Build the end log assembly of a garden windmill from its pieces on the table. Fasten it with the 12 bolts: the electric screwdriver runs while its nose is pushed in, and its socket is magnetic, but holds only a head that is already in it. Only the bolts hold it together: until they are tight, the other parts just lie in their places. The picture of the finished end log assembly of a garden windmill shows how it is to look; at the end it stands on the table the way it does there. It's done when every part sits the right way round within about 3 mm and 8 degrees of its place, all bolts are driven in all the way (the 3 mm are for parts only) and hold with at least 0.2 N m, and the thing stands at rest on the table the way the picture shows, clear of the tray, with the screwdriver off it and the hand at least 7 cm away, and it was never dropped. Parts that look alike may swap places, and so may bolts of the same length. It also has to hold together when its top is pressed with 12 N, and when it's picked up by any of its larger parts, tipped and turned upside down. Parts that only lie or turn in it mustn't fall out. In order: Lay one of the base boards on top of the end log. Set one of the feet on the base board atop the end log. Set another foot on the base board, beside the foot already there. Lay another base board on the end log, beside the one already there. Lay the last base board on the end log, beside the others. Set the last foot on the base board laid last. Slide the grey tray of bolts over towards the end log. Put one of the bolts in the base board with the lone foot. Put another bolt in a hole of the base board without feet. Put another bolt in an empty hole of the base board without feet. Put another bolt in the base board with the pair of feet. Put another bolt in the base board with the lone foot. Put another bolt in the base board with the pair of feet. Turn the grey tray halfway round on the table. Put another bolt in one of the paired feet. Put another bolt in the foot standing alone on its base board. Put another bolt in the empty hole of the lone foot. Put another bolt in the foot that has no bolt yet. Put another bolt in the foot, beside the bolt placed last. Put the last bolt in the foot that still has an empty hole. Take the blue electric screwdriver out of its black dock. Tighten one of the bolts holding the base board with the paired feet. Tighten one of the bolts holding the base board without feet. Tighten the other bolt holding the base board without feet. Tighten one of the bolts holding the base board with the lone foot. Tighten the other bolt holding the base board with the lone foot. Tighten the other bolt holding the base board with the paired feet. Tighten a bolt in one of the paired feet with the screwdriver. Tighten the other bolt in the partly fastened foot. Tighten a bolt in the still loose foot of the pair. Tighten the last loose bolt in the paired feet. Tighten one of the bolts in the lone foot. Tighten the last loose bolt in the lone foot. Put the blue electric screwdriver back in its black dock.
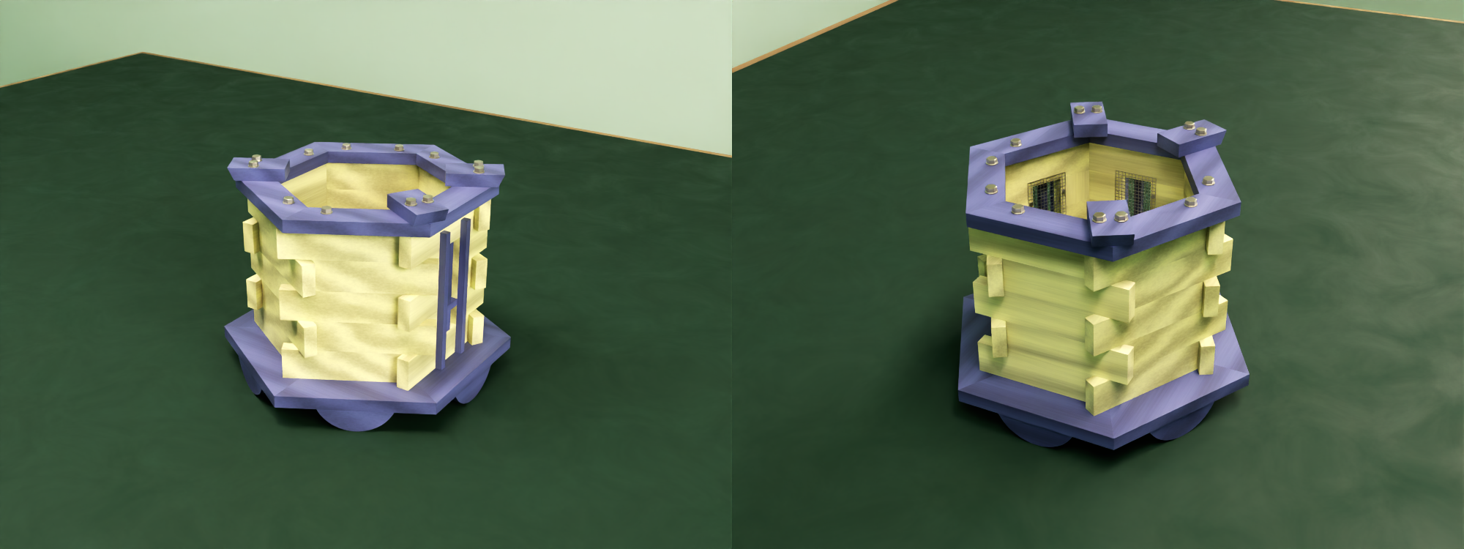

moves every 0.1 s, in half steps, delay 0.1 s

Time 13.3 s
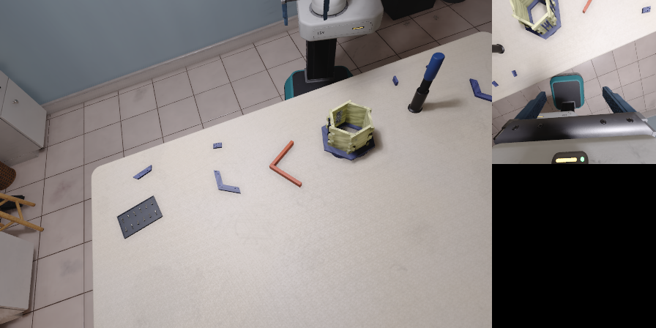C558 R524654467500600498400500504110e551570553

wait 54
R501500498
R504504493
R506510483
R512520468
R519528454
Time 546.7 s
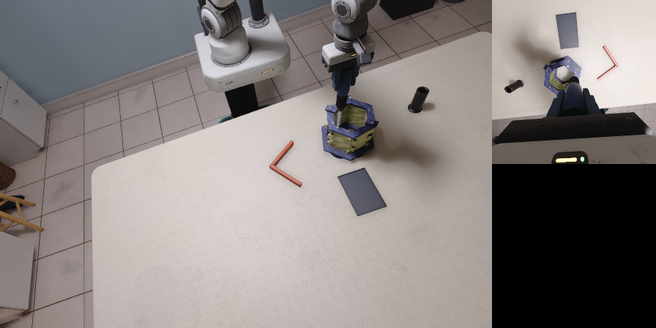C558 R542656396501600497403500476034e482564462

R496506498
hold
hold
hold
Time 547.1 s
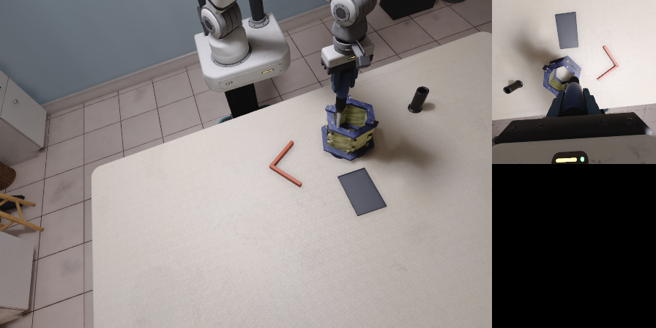C558 R542657396501600497403500476034e482564461

hold
R500498500
R500500500
R500502500
R500504500
R499504502
R499504502
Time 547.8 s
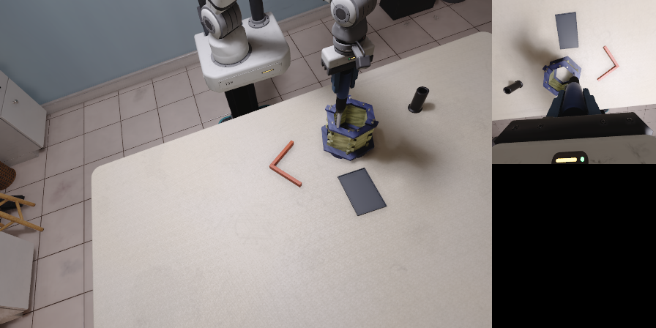C558 R542658396501600497403500476034e482565461

R499504502
R500506500
R500506500
R500506500
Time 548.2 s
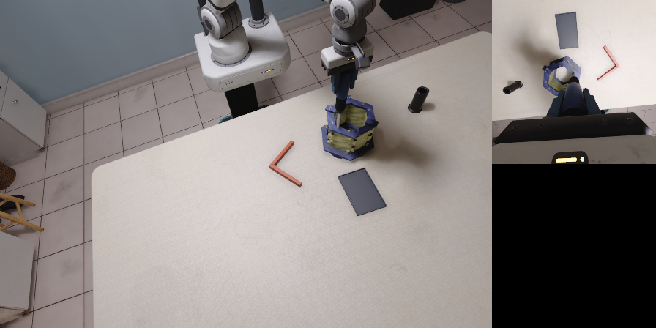C558 R542658396501600497403500476034e482565461

hold
hold
R500506500
hold
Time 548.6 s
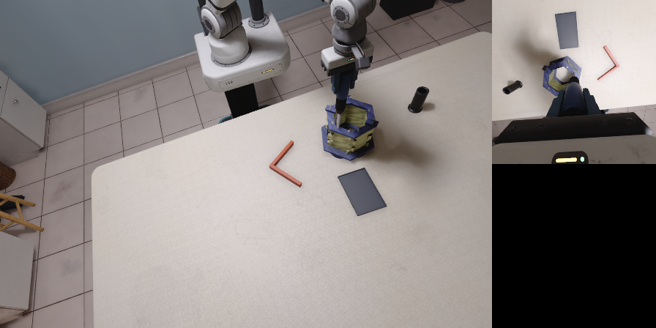C558 R542658396501600497403500476034e482565461

hold
hold
hold
hold
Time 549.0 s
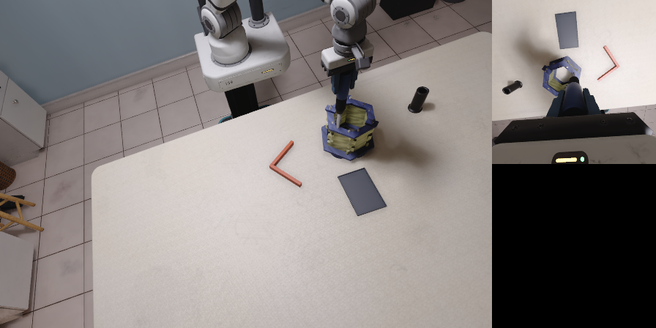C558 R542659396501600497403500476034e482565461

hold
R500508500
hold
hold
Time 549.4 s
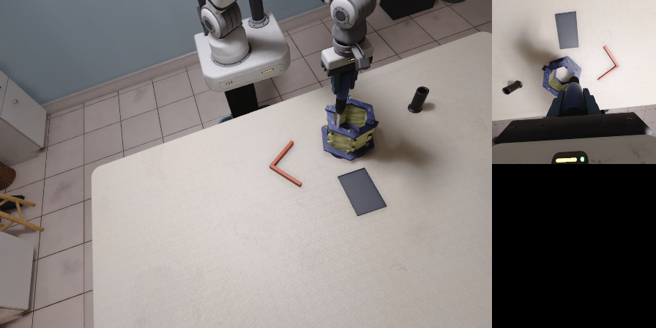C558 R542659396501600497403500476034e482565461

hold
hold
hold
hold
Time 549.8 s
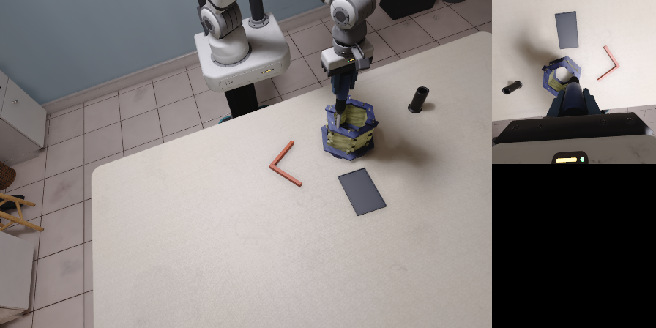C558 R542659396501600497403500476034e482565461

hold
hold
hold
hold
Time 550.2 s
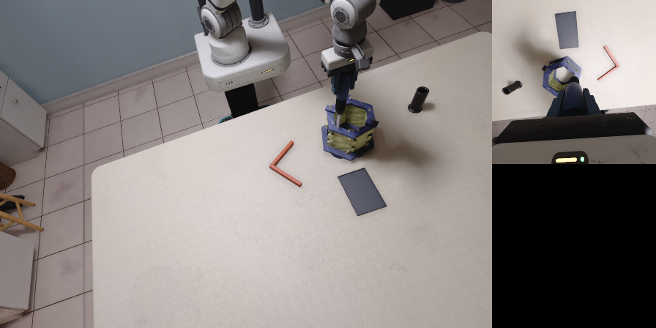C558 R542659396501600497403500476034e482565461

hold
hold
hold
hold
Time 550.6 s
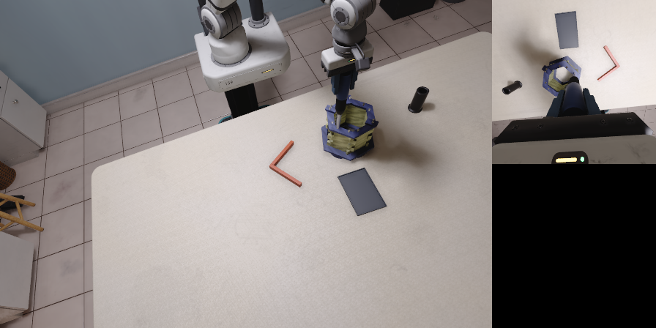C558 R542659396501600497403500476034e482565461

hold
hold
hold
hold
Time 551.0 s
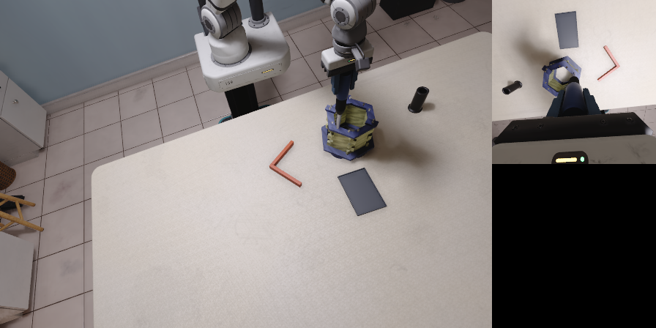C558 R542659396501600497403500476034e482565461

hold
hold
hold
hold
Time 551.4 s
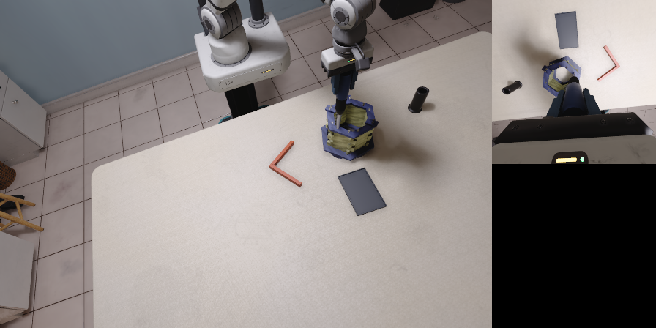C558 R542659396501600497403500476034e482565461

R500506500
R498508499
hold
R500508500
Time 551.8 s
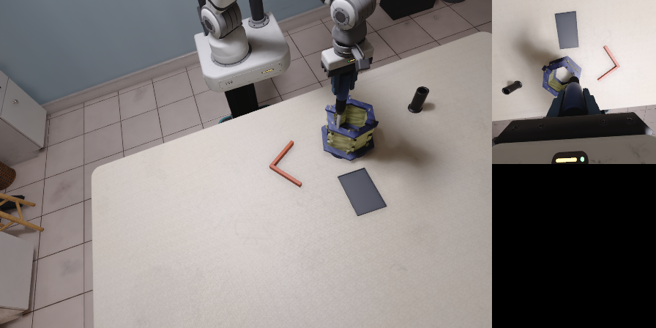C558 R542659396501600497403501476034e482565461

hold
hold
hold
hold
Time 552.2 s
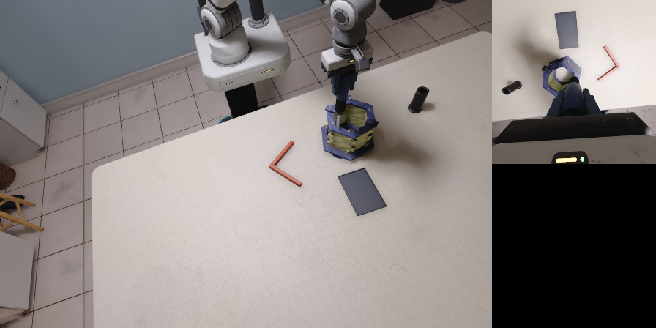C558 R542660396501600497403500476034e482565460

R500508500
hold
hold
hold
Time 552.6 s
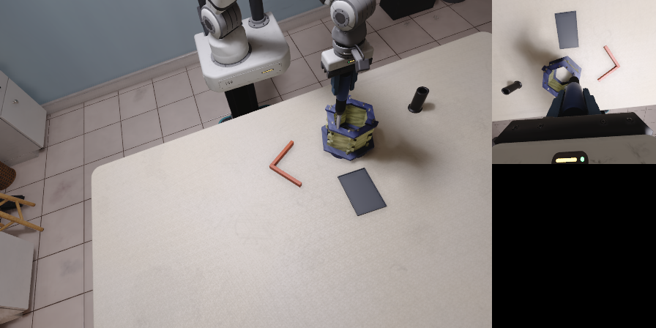C558 R542660396501600497403500476034e482565460

R500508500
hold
R500510500
hold
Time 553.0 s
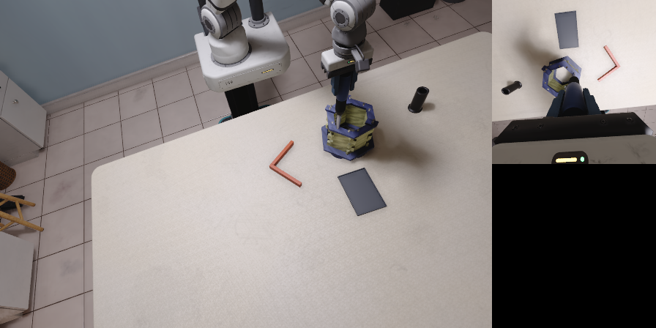C558 R542660396501600497403500476034e483565460

hold
R500510500
hold
hold
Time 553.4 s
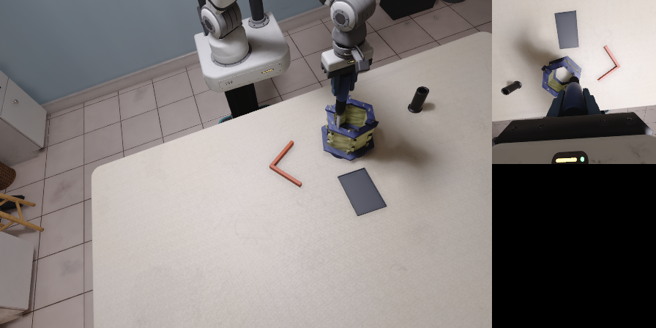C558 R542660396501600497403500475034e483565460

hold
R498510499
R498512499
hold
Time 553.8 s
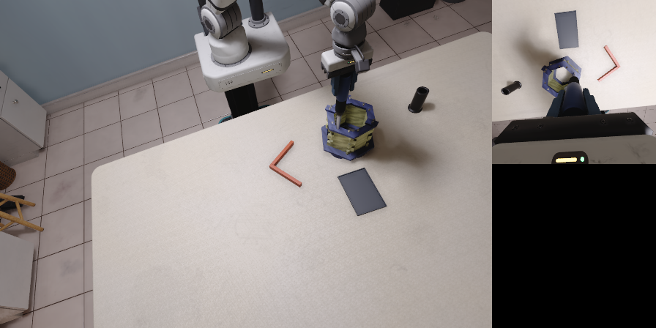C558 R542660396501600497403501476034e483565460

R500514500
hold
hold
R500516500
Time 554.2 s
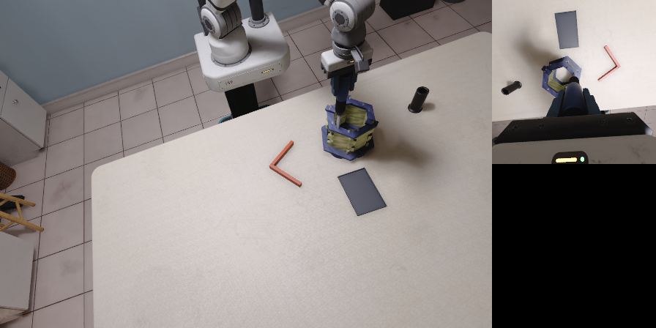C558 R542660396501600497403501476034e483565460

hold
R500518500
hold
hold
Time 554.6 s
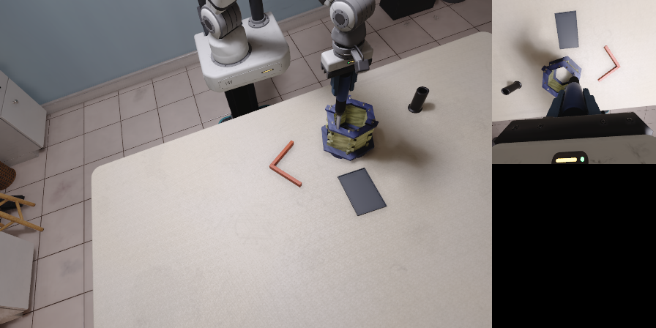C558 R542660396501600497403501476034e483565460

hold
hold
hold
hold
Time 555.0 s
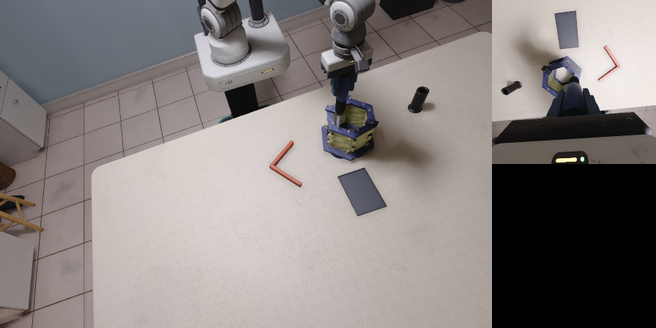C558 R542660396501600497403500476034e483565460

hold
hold
hold
hold
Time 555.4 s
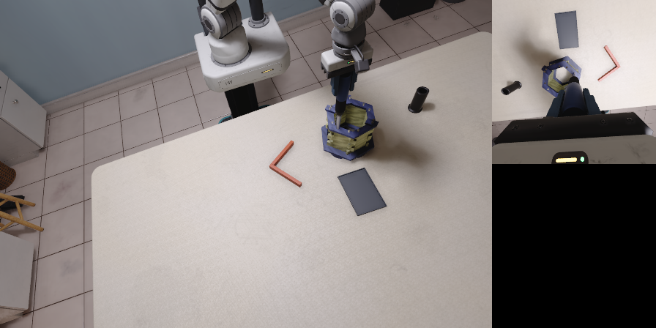C558 R542660396501600497403500476034e483565460

hold
hold
R499512497
R498500495503500499500
